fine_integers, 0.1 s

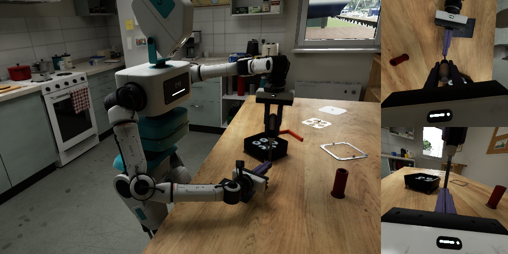R 528 40 80, 26 96 -4, 96 -26 0, 1. L 531 49 225, 0 0 -100, -100 -5 0, 29. Base. Camera 705 -909 650, -45 80 -39, 88 47 -5
52826,3973,7976,-14352,-10977,-13807,92,53129,4928,22506,-22763,21647,30,2930,0,0,0

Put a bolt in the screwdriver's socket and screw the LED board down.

52796,3999,8111,-14293,-10940,-13838,1193,53097,4912,22301,-22830,21603,20,25,0,0,3
